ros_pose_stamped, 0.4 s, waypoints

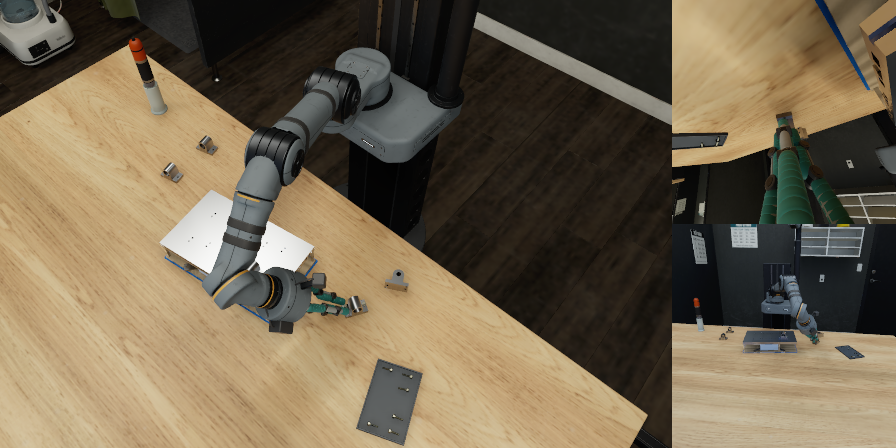R 494 315 41, -58 35 -74, -11 -93 -35, 12. Base. Camera 863 641 1080, -42 -38 -83, -67 74 0
pose: {position: {x: 0.4937, y: 0.3146, z: 0.0413}, orientation: {x: -0.932, y: -0.003, z: 0.310, w: 0.187}}
gripper: {position: 0.0122}
base: {forward: 0.0000, left: 0.0000, turn_left: 0.000}

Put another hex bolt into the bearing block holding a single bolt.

pose: {position: {x: 0.4910, y: 0.3144, z: 0.0339}, orientation: {x: -0.932, y: -0.002, z: 0.311, w: 0.184}}
gripper: {position: 0.0099}
base: {forward: 0.0000, left: 0.0002, turn_left: 0.000}
